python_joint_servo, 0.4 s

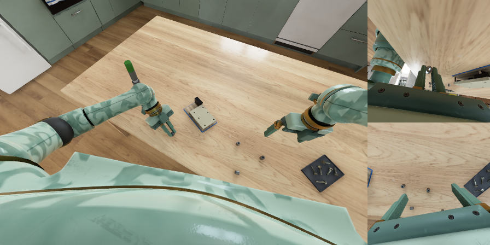R joints 87 71 -102 122 101 -88 80, 373 -320 141, 0 0 -100, 0 -100 0, 110. L joints 35 38 -54 96 112 -93 125, 349 113 39, -33 -55 -76, 85 -52 1, 15. Torso joints 345. Base. Camera 126 12 601, 45 9 -89, 19 -98 0
right.servo_j([1.520, 1.231, -1.789, 2.135, 1.768, -1.535, 1.398])
right.gripper.move(0.110)
left.servo_j([0.609, 0.660, -0.943, 1.676, 1.962, -1.615, 2.174])
left.gripper.move(0.015)
torso.move(0.345)
base.move(0.000, 0.000, 0.000)

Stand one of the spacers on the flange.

right.servo_j([1.519, 1.231, -1.789, 2.135, 1.767, -1.534, 1.398])
left.servo_j([0.794, 0.560, -1.079, 1.721, 1.831, -1.785, 2.377])
left.gripper.move(0.000)
